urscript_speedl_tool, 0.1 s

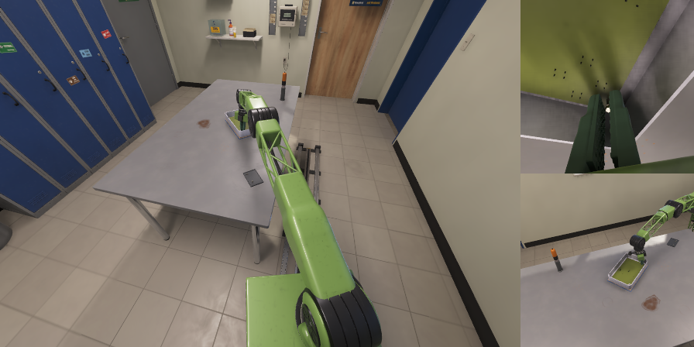R -127 716 1107, -9 98 -19, 88 0 -47, 8. Base. Head -4 46. Camera 745, 0 72 69, 100 0 0

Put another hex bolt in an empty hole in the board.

speedl(in_tool([-0.004, 0.002, 0.003, 0.00, 0.00, 0.00]), a=5)
rq_move(255)
set_base([0.000, 0.000, 0.00])
set_head([0.00, 0.00])
